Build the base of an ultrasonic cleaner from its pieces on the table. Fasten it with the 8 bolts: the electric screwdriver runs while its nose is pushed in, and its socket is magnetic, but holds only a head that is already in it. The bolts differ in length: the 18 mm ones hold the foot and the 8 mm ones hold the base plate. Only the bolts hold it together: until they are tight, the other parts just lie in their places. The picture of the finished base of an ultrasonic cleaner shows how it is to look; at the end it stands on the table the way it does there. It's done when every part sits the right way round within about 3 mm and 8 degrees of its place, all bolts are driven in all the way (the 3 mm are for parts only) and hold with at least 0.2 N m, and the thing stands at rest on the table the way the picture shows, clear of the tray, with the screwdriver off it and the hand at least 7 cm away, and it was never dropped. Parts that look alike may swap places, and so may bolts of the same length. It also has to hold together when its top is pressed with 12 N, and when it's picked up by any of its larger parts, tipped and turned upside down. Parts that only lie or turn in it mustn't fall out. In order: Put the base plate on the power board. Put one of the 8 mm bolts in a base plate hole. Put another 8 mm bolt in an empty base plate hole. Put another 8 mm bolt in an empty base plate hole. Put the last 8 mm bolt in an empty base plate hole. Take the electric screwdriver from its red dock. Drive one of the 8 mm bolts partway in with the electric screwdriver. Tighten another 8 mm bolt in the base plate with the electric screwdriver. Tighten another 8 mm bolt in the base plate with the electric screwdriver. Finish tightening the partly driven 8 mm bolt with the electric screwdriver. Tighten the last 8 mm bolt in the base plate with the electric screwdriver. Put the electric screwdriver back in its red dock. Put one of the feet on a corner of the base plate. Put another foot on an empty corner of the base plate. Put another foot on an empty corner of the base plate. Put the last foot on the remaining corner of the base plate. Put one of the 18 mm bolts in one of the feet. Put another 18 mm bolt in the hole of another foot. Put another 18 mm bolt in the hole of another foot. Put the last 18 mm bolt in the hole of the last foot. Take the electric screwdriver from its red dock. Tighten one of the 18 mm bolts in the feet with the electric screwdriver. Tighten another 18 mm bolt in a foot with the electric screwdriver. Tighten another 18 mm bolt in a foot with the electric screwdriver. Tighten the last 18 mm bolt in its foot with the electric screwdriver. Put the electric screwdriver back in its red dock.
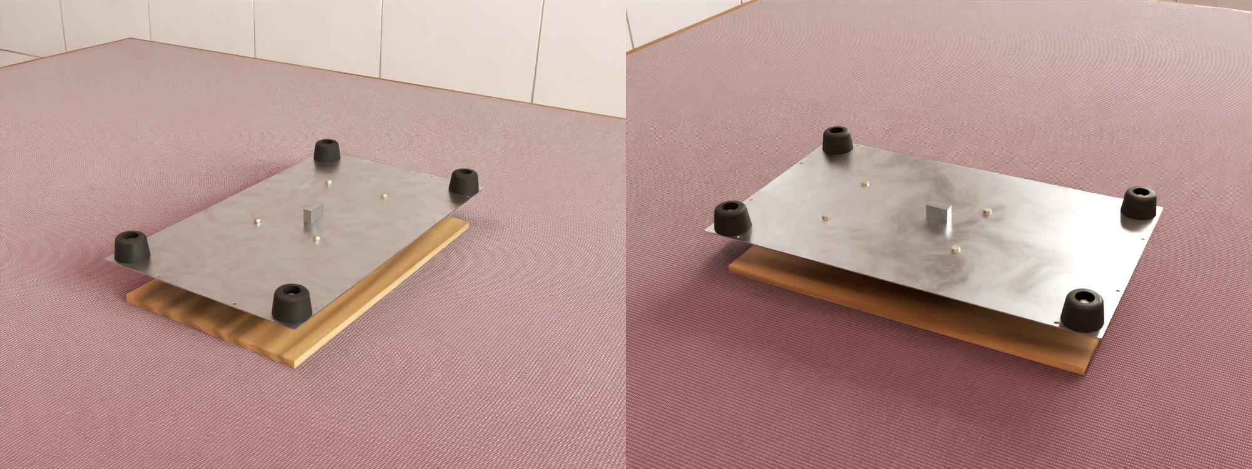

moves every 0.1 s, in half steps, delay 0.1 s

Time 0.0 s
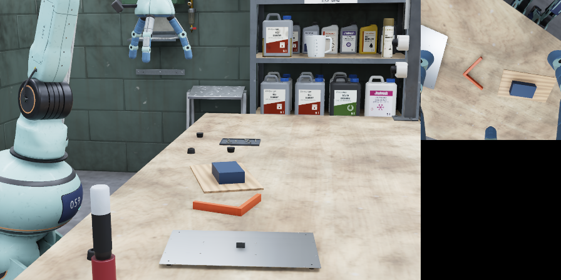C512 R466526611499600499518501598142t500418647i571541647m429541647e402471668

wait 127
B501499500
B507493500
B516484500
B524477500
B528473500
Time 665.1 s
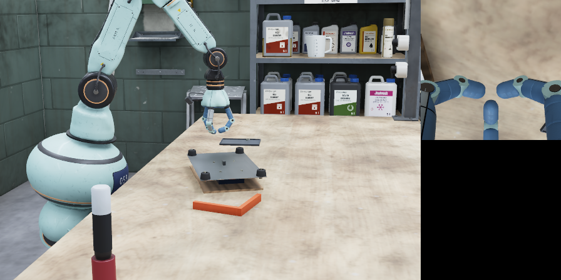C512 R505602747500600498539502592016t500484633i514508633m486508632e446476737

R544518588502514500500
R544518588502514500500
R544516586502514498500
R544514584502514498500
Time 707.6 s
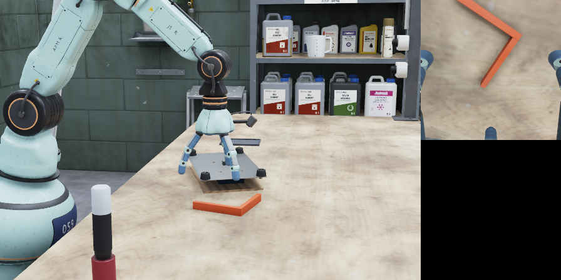C512 R501595603500600499458499409142t500418646i571541646m429541646e433481617

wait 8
R498498496t500511500i490494500m510494500
R495494486500498500500t500513500i489494500m511494500
R489488470500494500500t500512500i490494500m510494500
R482482451500490500500t500508500i491495500m510494500
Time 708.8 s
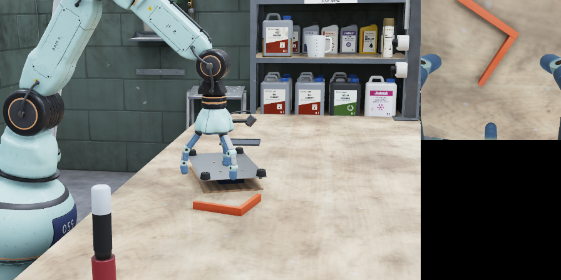C512 R499593598500600499461499408122t500431647i560535647m440534647e431480616

R475476433500488500500t500506500i490494500m510494500
R468472421500486500500t500505500i490494500m510494500
R468470415500484500500t500505500i491494500m510494500
R468470411498484502500t500507500i490494500m510494500
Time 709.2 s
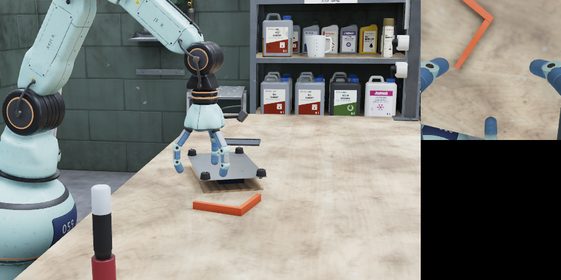C512 R493587581500600500471500404099t500438647i549528647m452527647e427478613

R470470409498484502500t500508500i490494500m510494500
R470468409500484500500t500509500i490494500m510494500
R470466411500484500500t500509500i490494500m509495500
R468466413498484502500t500508500i495498500m504498500
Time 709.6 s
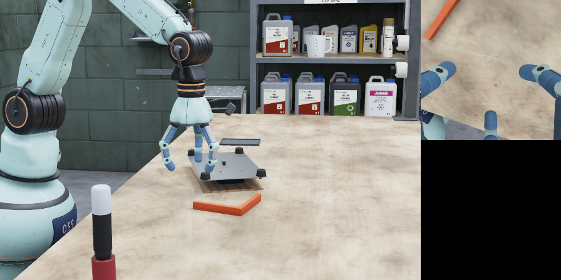C512 R486579561500600500483500401074t500449647i537521647m463521647e424478608

R468466413498484502500t500508500i496498500m504498500
R466468413498484500500t500507500i499500500m501500500
R466470413498486500500t500507499i489493498m511494498
R470468413498486500500t500517496i476486491m524486491
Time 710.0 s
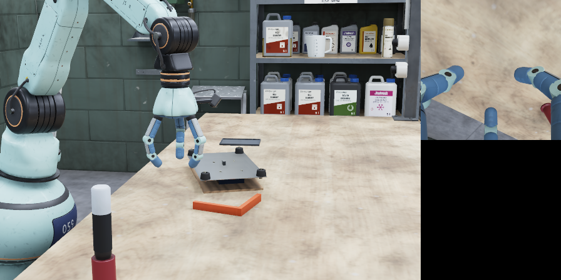C512 R478572542500600500495500400059t500458646i531518646m469518646e423479602

R472468411498484502500t500526492i467481484m533481484
R468468409500484502500t500500501i508505502m492504502
R466468411500484500500
R466470411498484500500
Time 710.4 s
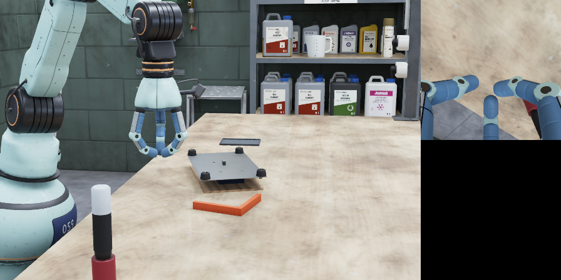C512 R472566525499600500506500400043t500466646i524514645m477513644e424482593

R464472410498484500500i510506502
R462478410500484500500
R462486408500484500500m499501500
R464492406498484502500
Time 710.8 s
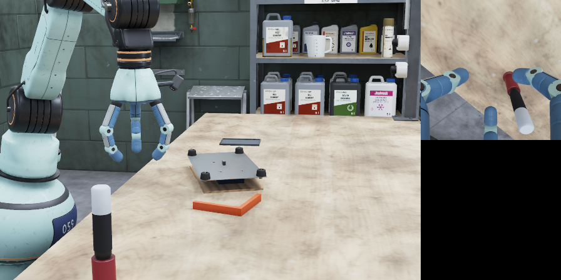C512 R464561505499600501518501402062t500461647i533519647m466519647e424489580

R466498405498484502500
R468504407498484500500
R472510417498484500500
R479516435498488500500
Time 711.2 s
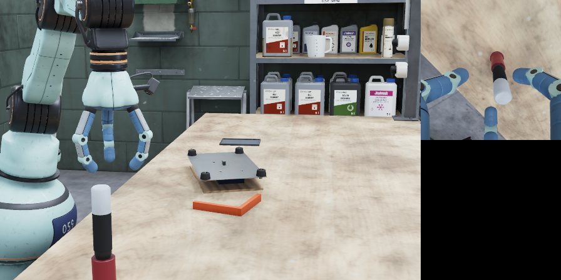C512 R457561485499600500530501405062t500461647i533519647m466519647e423501564

R486518455500492500500
R493518476
R498514490498498500500
hold
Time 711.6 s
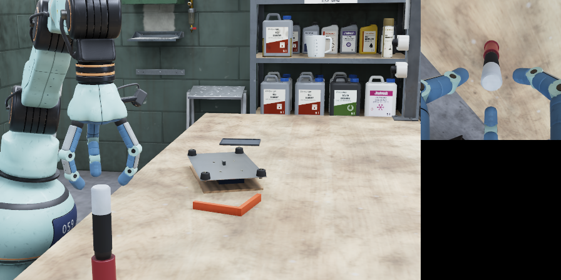C512 R454565478499600500534501406062t500461647i533519647m466519647e422508558

hold
hold
hold
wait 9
R500506500
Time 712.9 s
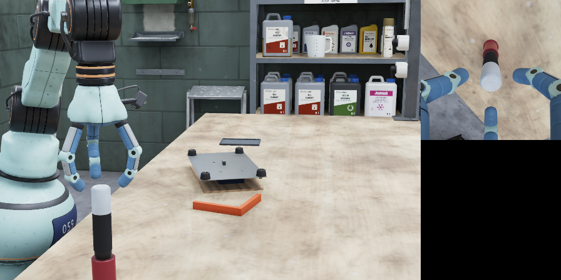C512 R455565478499600500534500406062t500461647i533519647m466519647e422507559

R500514502
R500530502
R502544502
R502556500500500502500
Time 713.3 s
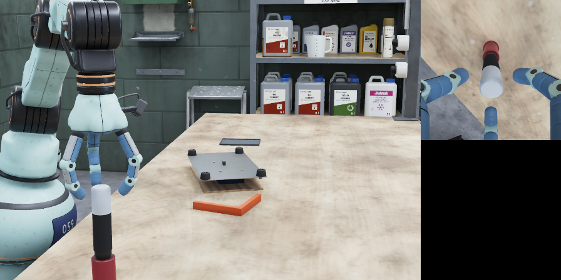C512 R455571479499600500534500406062t500461647i533519647m466519647e423507559

R500560500
R500564500
R500562498
R500550498
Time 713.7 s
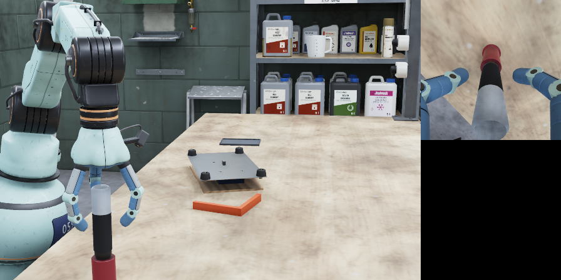C512 R455585479498600500534501406062t500461647i533519647m466519647e424509558

R500538500
R500524502
R500514502
R500506500
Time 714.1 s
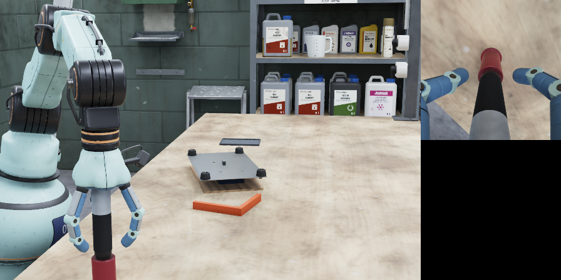C512 R455591479498600500534500406062t500461647i533519647m466519647e425510558

R500504500
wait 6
R500502500
hold
hold
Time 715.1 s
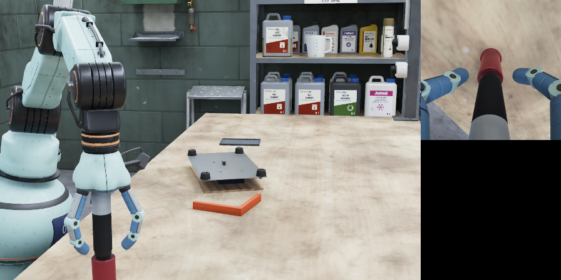C512 R455591479498600500534500406062t500461647i533519647m466519647e425510558

R500502500
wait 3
Rt500504500i497498500m503498500
Rt500505500i496497500m504497500
Rt500505500m504497500
Rt500505500i496498500m505498500
Rt500505500i496498500m505498500
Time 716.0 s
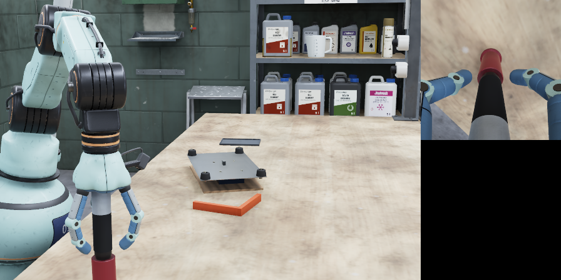C512 R455591479498600500534500406050t500467647i529517647m471516647e425510558

Rt500505500i496498500m505498500
Rt500505500i496498500m504497500
Rt500505500i496498500m504497500
Rt500505500i496498500m504497500
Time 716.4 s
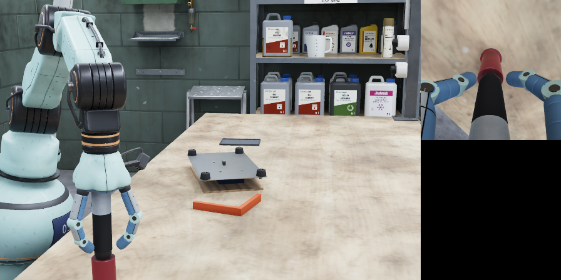C512 R455591479498600500534500406040t500473647i525515647m476514647e425510558

Rt500505500i496498500m505498500
Rt500505500i496497500m505498500
Rt500505500i496497500m505498500
Rt500501500i496497500m504497500
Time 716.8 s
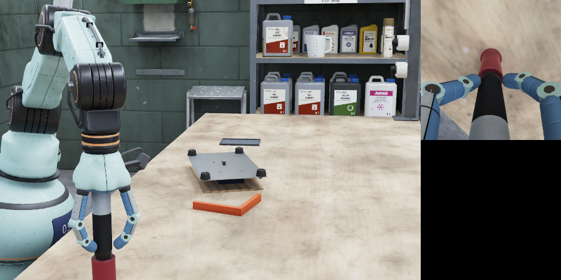C512 R455591479498600500534500406030t500478647i521512647m480512647e425510558

Ri496498500m500499499
Ri496498500
Rt500506498i495498498m506496497
Rt500518492i482490489m522488489
Rt500528485i470483478m533481478
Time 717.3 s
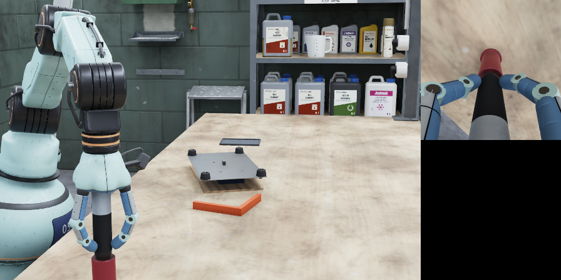C512 R455591479498600500534500406026t500479647i517510646m481511646e425510558

Rt500531481i466480472m537479471
Ri467481473m536479472
Rt500530482
hold
Rm535478472
R500494500
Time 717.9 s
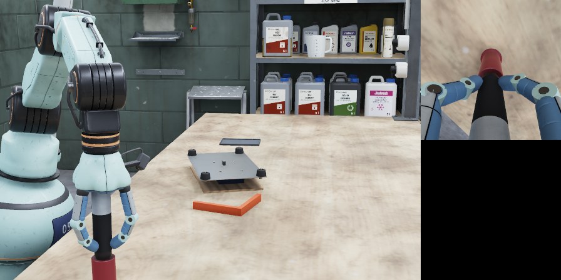C512 R455591479498600500534501406024t500480646i517509646m483511646e425510558

R502488500
R502474500
R502462502
R500450500
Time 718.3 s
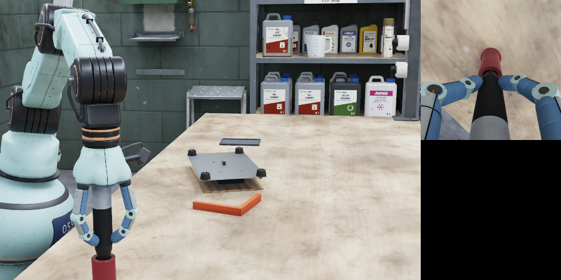C512 R455587479498600500534500406024t500480646i517509646m483511646e425509558

R500442500
R500438500
R498436500500500498500
R498440500
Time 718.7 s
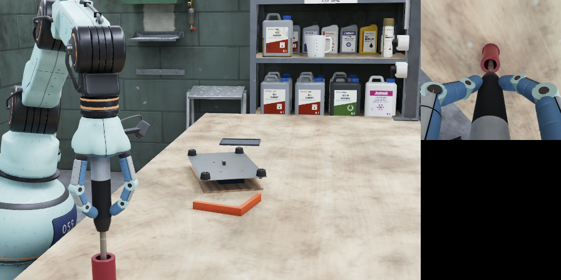C512 R455574479498600499534500406024t500480646i517509646m483511646e423507559

R498448500
R500464498
R500476500
R500488500
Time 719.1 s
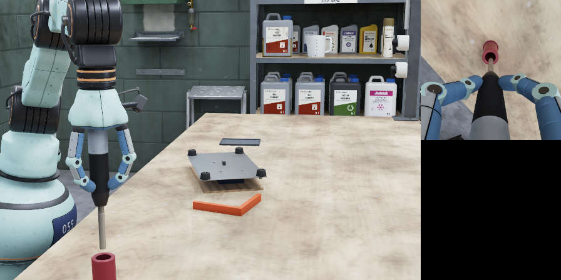C512 R455565479499600499534500406024t500480646i517509646m483511646e423507559

Ri466481473
hold
R500498500
hold
Rm534477472
hold
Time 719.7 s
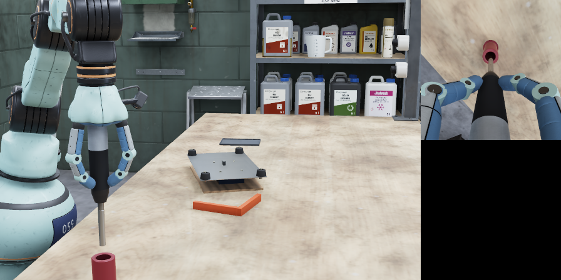C512 R455565479499600499534500406024t500480646i517509646m483511646e423507559

hold
hold
hold
hold
hold
hold
hold
hold
hold
Rm534477473
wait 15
Rt499530482
Rt499530482
Rt499530482
R500498506t499530482
R503498516t499530482
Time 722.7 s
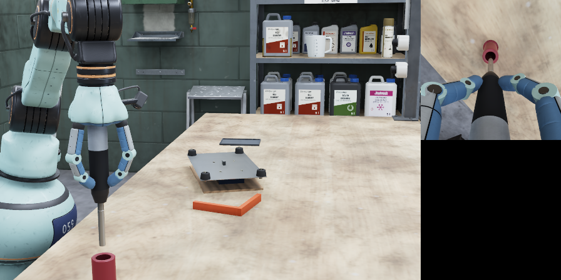C512 R455565479499600499534500406024t500480646i516509646m482511646e423507559

R506498534t499530482
R510500554t499530482
R515500571t499530482
R520498587502498500500t499530482
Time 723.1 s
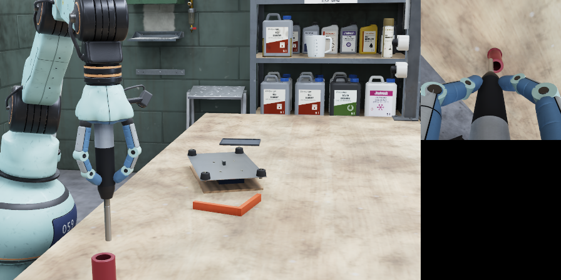C512 R457566490499600499534500406024t500480646i516509646m482511646e423497569

R524498593t499530482
R524498595t499530482
R522500595500498500500t499530482
R520504597t499530482
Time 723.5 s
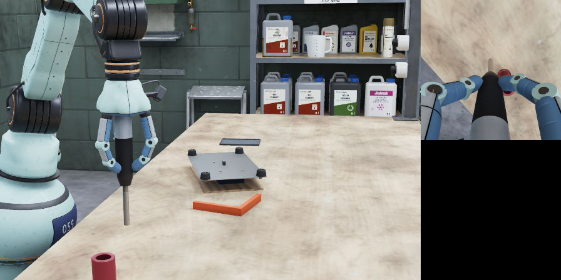C512 R462566510499600499535500406024t500480646i516509646m482511646e423485586

R520504597t499530482
R522502599t499530482
R522500597502498502500t499530482
R522502597t499530482
